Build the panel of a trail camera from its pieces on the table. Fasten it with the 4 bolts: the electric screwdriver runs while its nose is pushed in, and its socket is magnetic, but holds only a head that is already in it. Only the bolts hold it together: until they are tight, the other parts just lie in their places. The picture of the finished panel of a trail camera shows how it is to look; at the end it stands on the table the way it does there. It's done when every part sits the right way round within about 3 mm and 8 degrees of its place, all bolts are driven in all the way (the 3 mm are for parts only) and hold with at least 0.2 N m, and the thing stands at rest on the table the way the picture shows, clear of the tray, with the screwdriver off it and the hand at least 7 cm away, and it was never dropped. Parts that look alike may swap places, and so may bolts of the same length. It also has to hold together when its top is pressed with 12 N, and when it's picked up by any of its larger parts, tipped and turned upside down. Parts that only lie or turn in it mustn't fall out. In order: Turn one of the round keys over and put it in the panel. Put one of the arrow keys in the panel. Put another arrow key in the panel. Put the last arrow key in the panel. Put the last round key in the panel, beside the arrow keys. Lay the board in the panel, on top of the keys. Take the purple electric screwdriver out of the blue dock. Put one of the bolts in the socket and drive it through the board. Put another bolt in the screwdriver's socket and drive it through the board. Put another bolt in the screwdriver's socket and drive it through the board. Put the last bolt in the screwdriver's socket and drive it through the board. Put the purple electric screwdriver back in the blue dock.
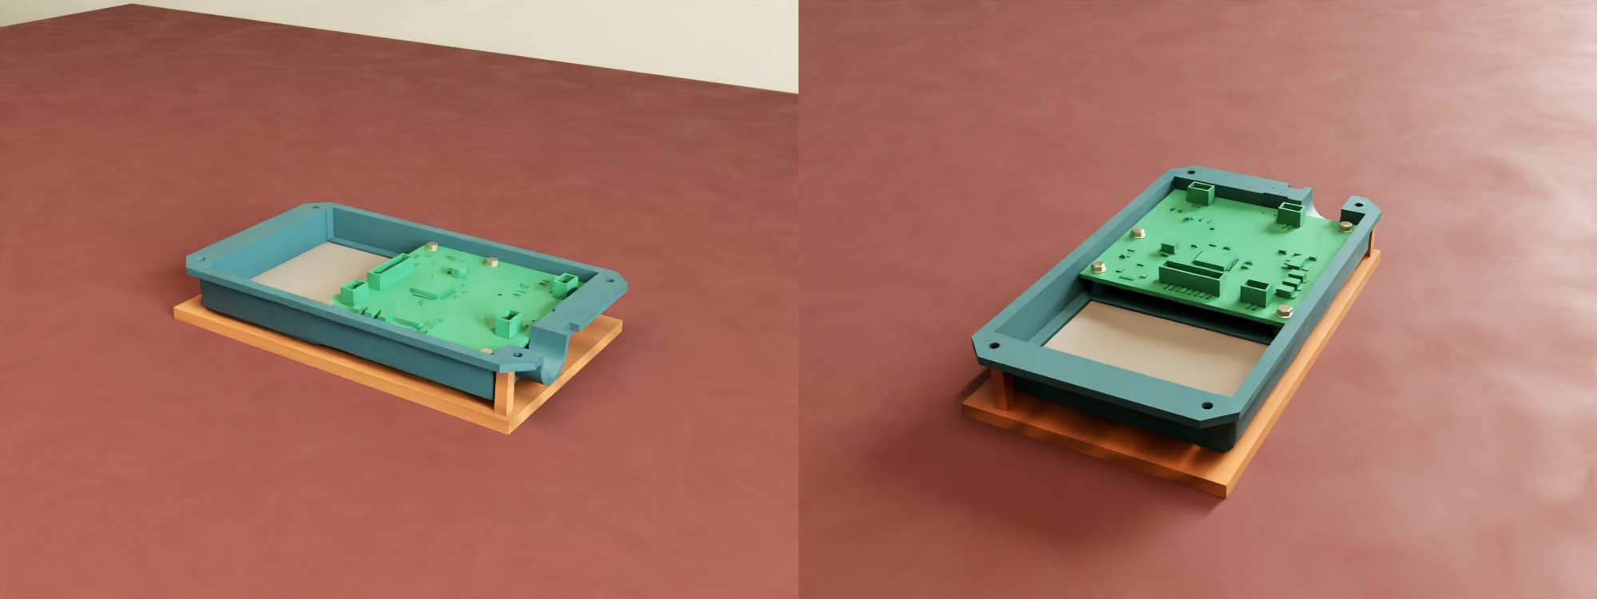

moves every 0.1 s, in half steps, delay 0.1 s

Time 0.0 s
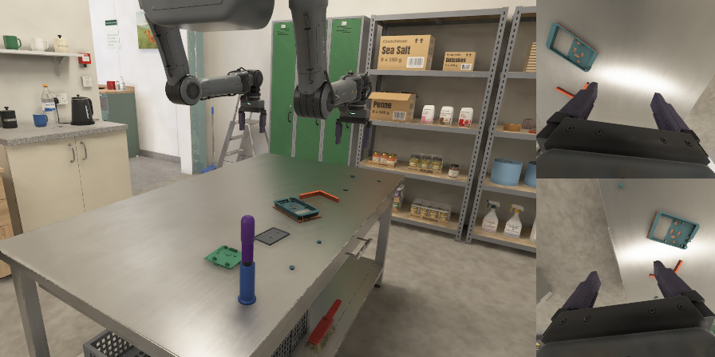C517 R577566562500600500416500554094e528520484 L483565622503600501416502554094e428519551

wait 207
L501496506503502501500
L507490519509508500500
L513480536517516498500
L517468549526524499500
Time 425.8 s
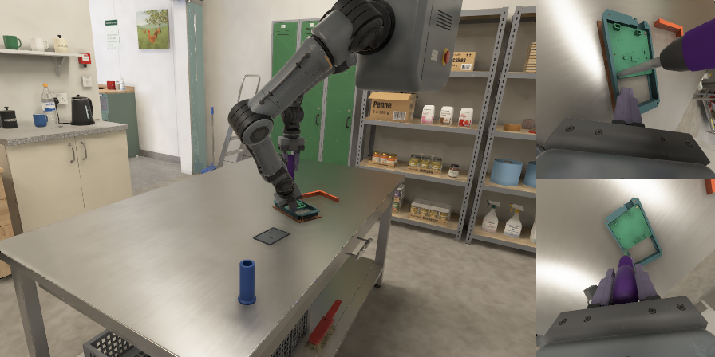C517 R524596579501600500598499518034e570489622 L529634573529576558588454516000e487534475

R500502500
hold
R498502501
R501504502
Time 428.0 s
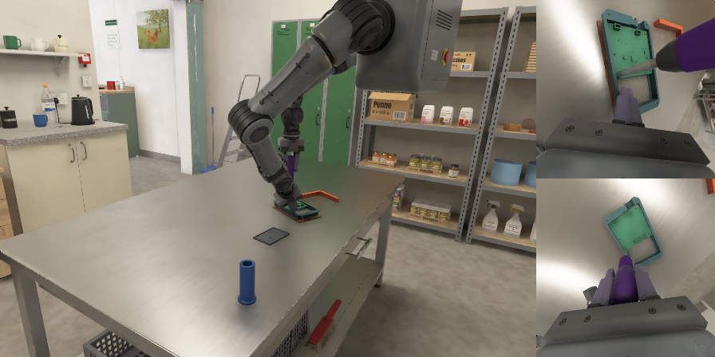C517 R524597579501600500598499518034e570490622 L529634573529576558588454516000e487534475

hold
hold
R501508502
hold
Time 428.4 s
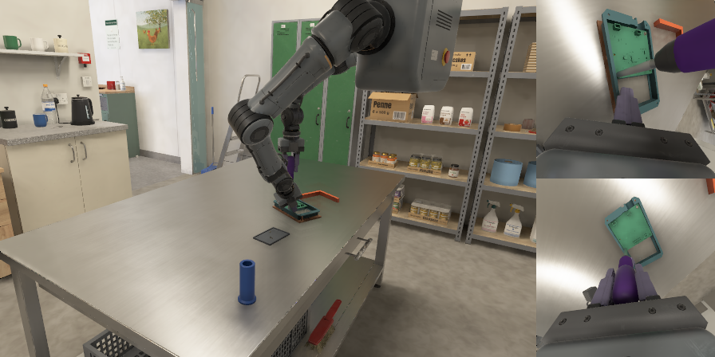C517 R524598579501600500598499518034e570490622 L529634573529576558588454516000e487534475

hold
hold
R500508500
hold
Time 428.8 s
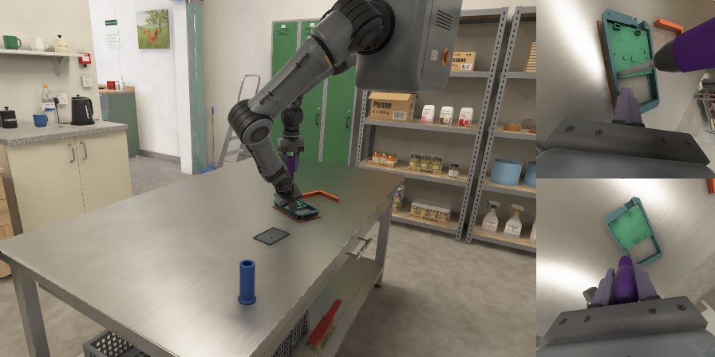C517 R524598579501600500598499518034e570490622 L529634573529576558588454516000e487534475

hold
R501508502
R501508502
hold
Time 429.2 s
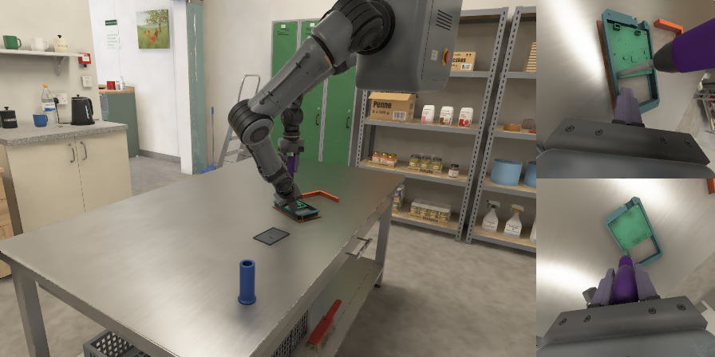C517 R523598579501600500598499518034e570490622 L529634573529576558588454516000e487534475

R500508500
hold
hold
R501508502
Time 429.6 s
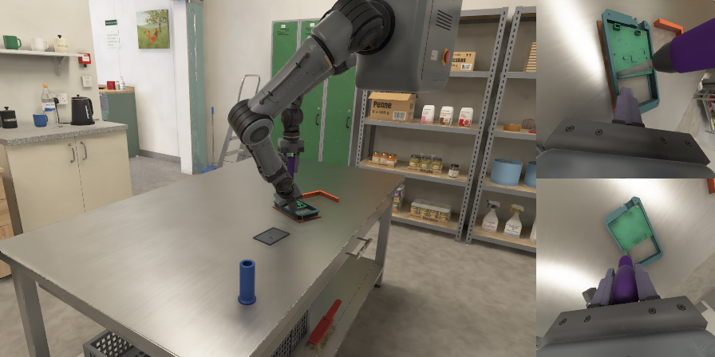C517 R524598579501600500598499518034e570490622 L529634573529576558588454516000e487534475

hold
R500508500
R500508500
hold
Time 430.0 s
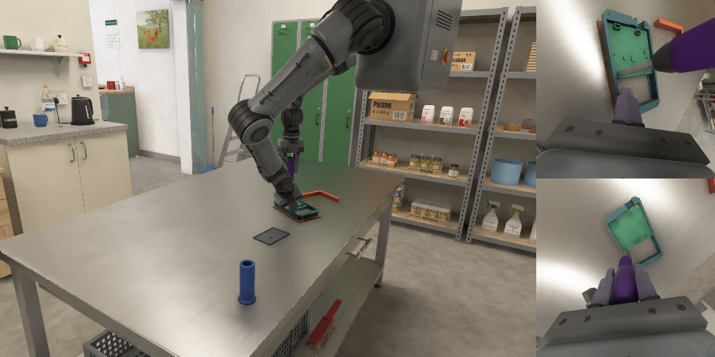C517 R524599579501600500598499518034e570490622 L529634573529576558588454516000e487534475

hold
hold
hold
hold
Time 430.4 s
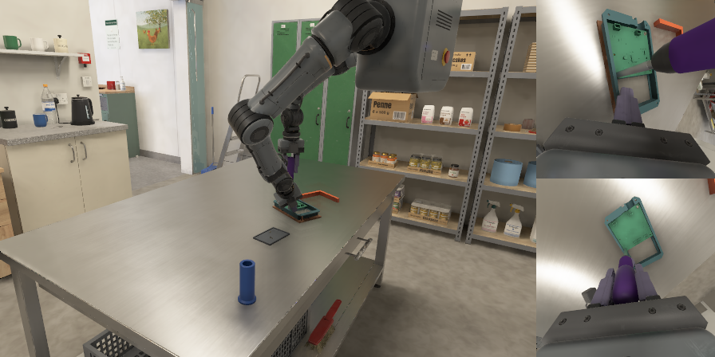C517 R524599579501600500598499519034e570490622 L529634573529576558588454516000e487534475

hold
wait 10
R500504500
R500500500
R501496502
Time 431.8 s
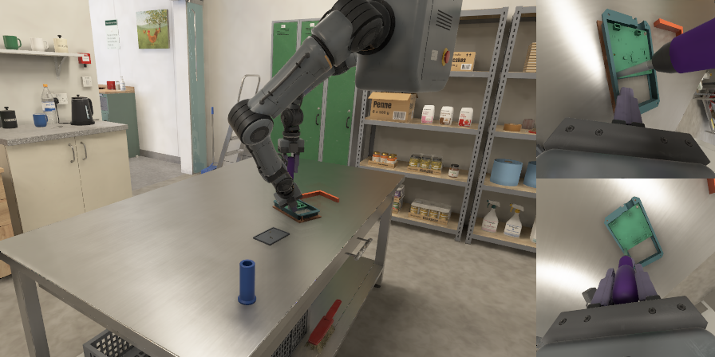C517 R524598579501600500598499518034e570490622 L529634573529576558588454516000e487534475

R501492502
R500486500
R498468501
R499454503
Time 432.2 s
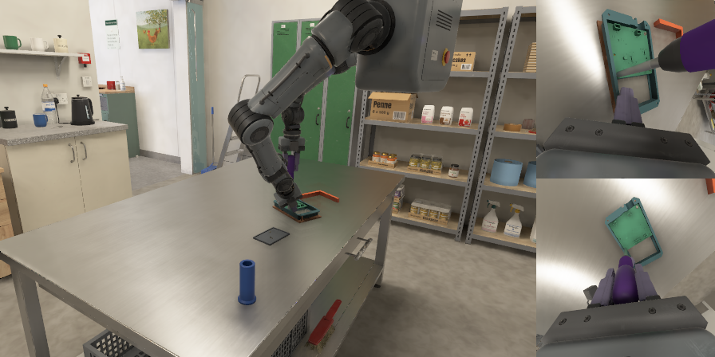C517 R524596579500600500598500518034e570489622 L529634573529576558588454516000e487534475

R501448502e502464508
R500446500 L502500499
R500456500 L502496499
R500470500 L499490498
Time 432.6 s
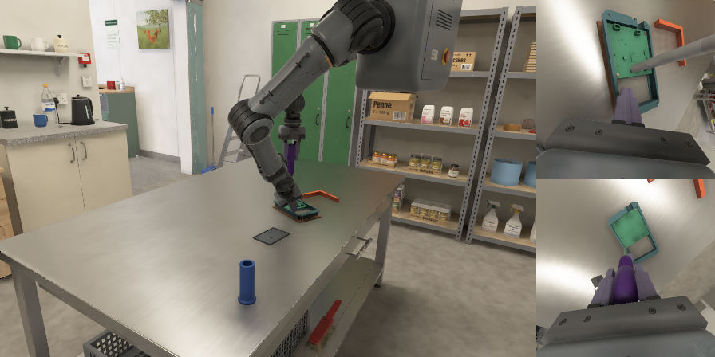C517 R523585580500600501598500518034e571482624 L529633573529576558588455516000e487534475

R500486500 L494474492
L491460486
L489454483
L490454485
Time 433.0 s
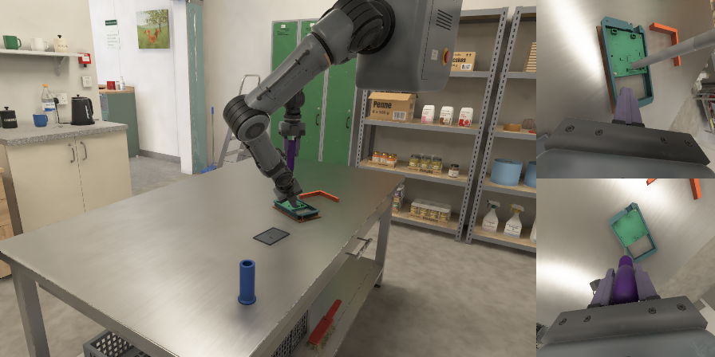C517 R523582580500600500598500518034e571480625 L528627571529576558588455516000e484531472

R500498500 L491462486
L495474489
hold
L500496500
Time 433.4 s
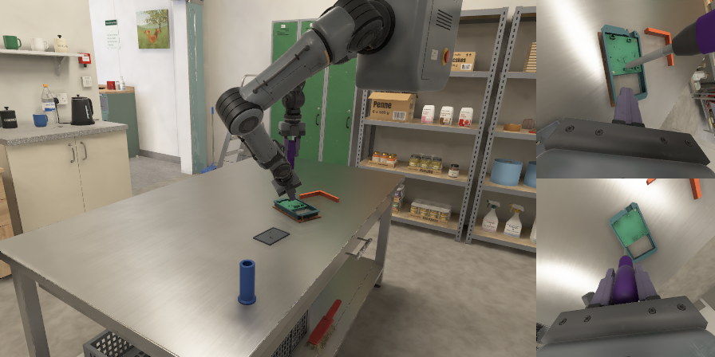C517 R524582579500600500598500518034e571480625 L526619568529576558588455516000e480527467

hold
hold
L500502500
hold
hold
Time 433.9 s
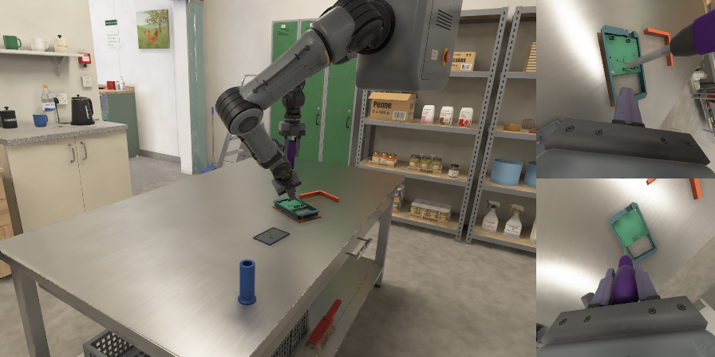C517 R524582579500600500598500518034e571480625 L526619568529576558588455516000e480527466

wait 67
L499500498497500499514
L497502495495498498508
L494504487492494497500
L491506478484492494500
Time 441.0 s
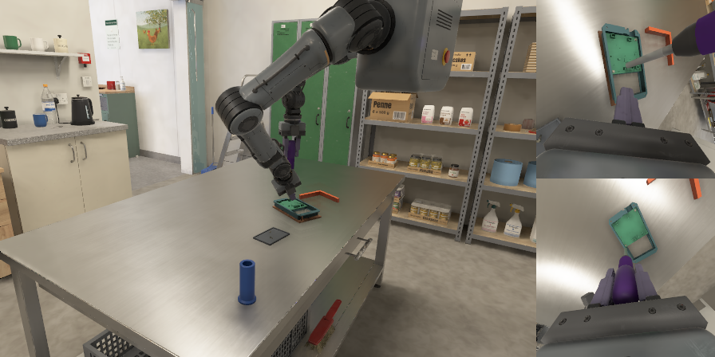C517 R524582579500600500598500518034e571480625 L526619567529577557587454517000e480526467

L488508470479490493500
L483508466474488493500
L483510461471486492500
L483512461471484492500
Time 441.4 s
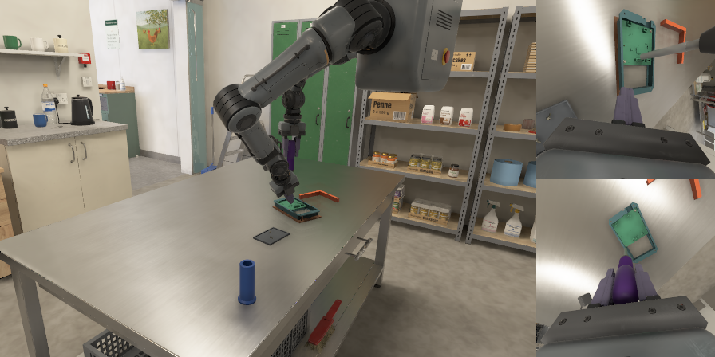C517 R524582579500600500598500518034e571480625 L524621561529584546583454531005e479525466

L483512460471484494500e489488510
L483510460471484494500
L483510461471484494500
L484510459470484497500
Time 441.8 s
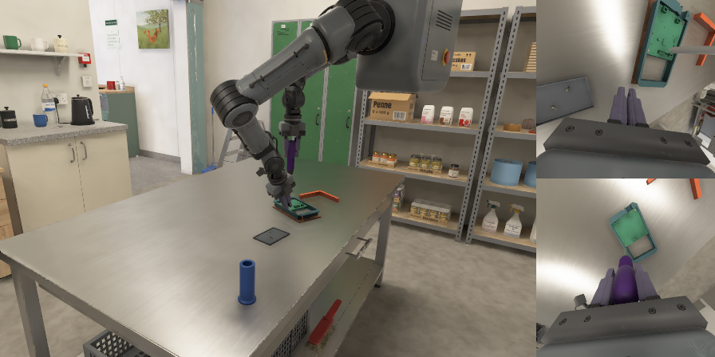C517 R524582579500600501598500518034e571480625 L520624552529590531575458551006e477522467

L484510459470484499500
L483508461472482498500
L483508460470482499500
L483510460471482501500
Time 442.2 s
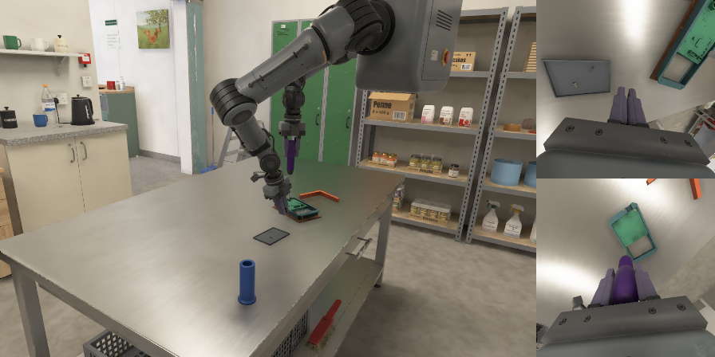C517 R524582579500600501598500518034e571480625 L516626543529595514566470569006e476522469

L483510460472482502500
L484508459470482503500
L483510461472484502500
L484518463477486502500
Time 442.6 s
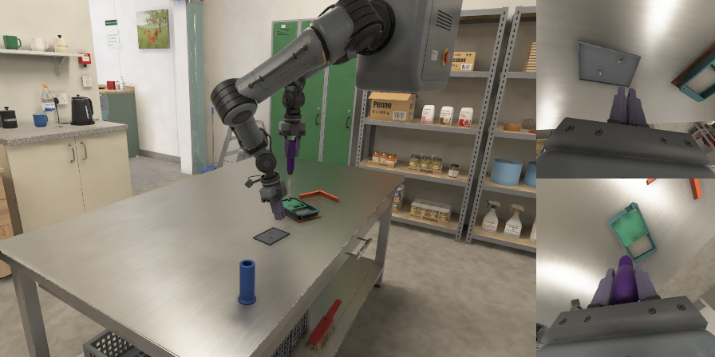C517 R524582579500600500598500518034e571480625 L512628533527596497555487582006e476522472

L485524465481488502500
L489528472487492502500
L490528480492496502500
L493524486
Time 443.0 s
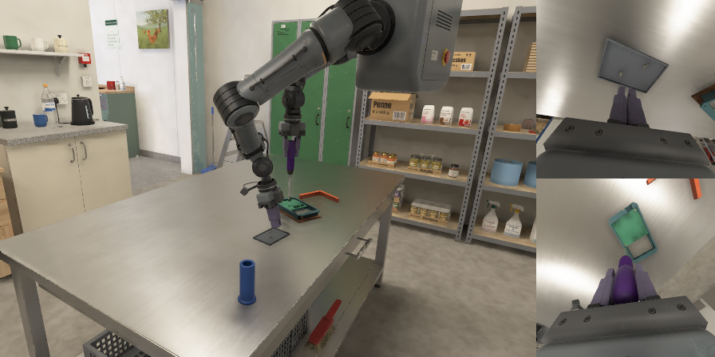C517 R524582579500600501598500518034e571480625 L509633526526595486548500588006e478524475

L497516493
hold
hold
hold
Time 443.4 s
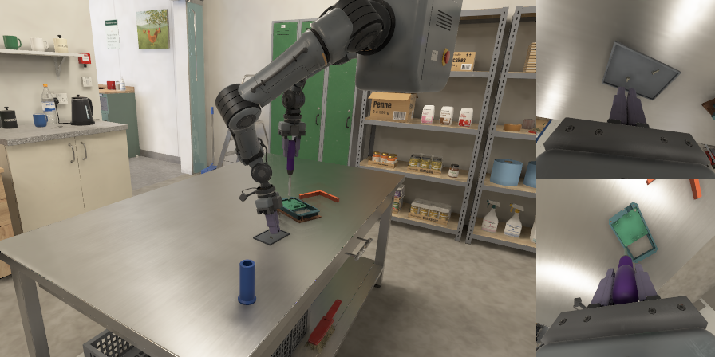C517 R524582579500600500598500518034e571480625 L508637524526595484547502588006e479525475

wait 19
L500502500
L500504500
L500506500500502500500
L500510500
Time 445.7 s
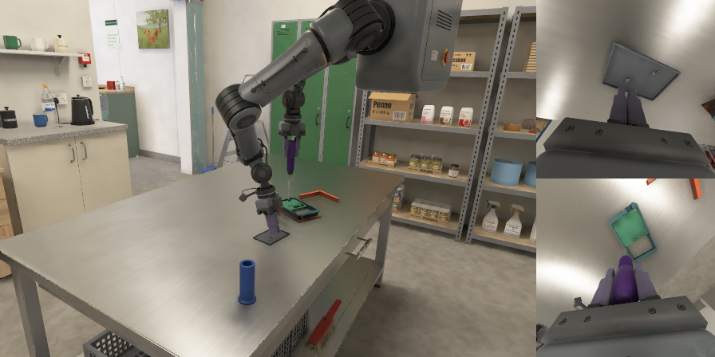C517 R524582579500600500598500518034e571480625 L508637524526595484547502588006e479525475

L502514499500504500500
L501514497
L499512498500504500500
L499508498
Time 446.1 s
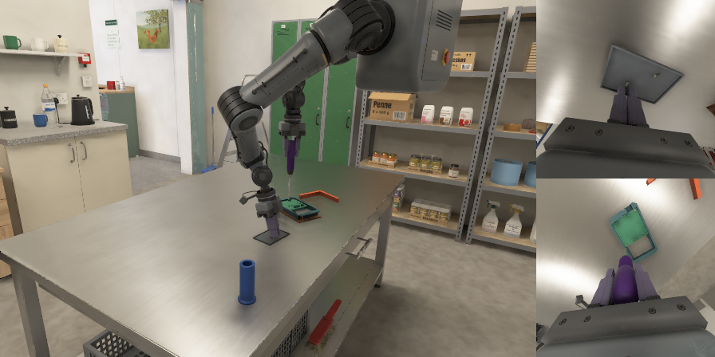C517 R524582579500600501598500518034e571480625 L508640523525595483550502587006e480526476

L500506500
hold
hold
hold
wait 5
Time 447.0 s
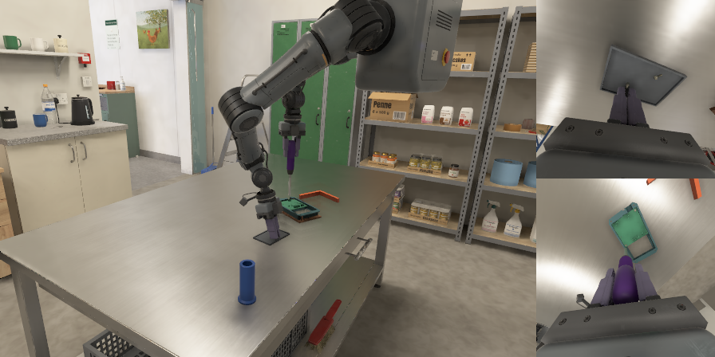C517 R524582579500600500598500518034e571480625 L508641523525595483550502586006e480527477

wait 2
L500502500
hold
L500502500
L500504500
hold
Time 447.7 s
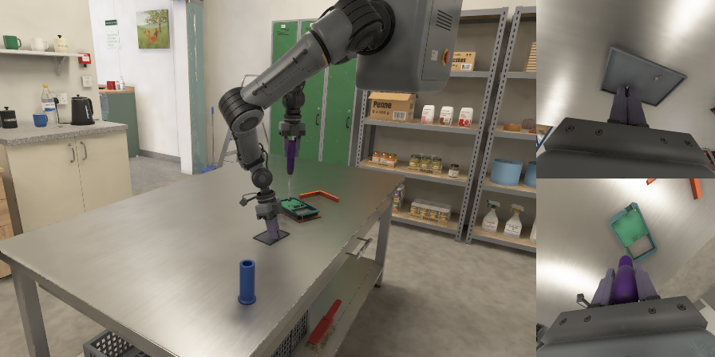C517 R524582579500600500598500518034e571480625 L508642523525595483550502586006e480527477

L500502500
L498502501
hold
L500502500
L501504502
hold
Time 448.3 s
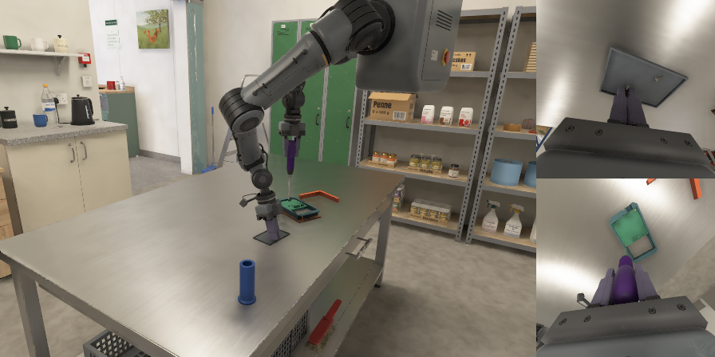C517 R524582579500600500598500518034e571480625 L508642523525595483551502586006e481527477

L500500500
hold
hold
hold
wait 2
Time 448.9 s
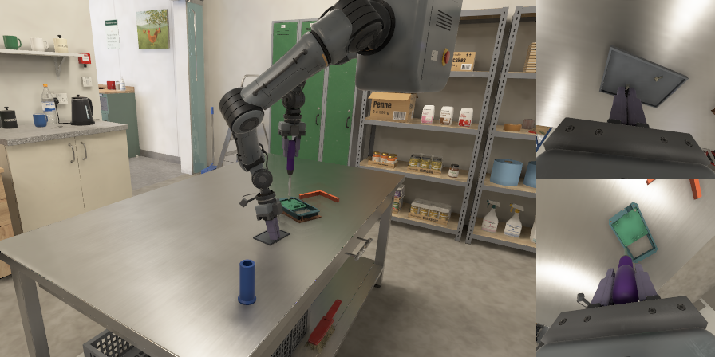C517 R524582579500600500598500518034e571480625 L508642523525595483550502586006e481527477

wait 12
L499498503
hold
hold
L498502501
hold
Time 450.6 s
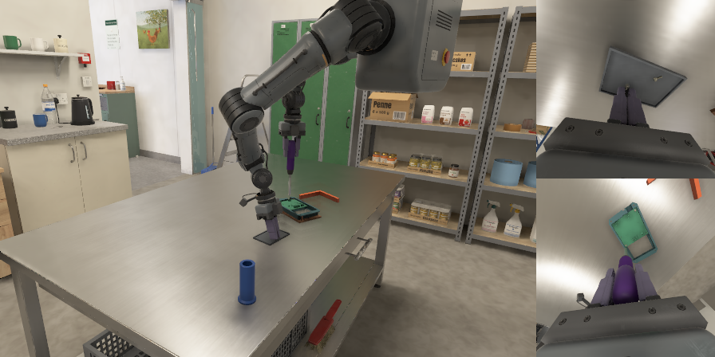C517 R524582579500600500598500518034e571480625 L508642524525595483550502586006e481527477

L500502500500500500494
hold
hold
hold
hold
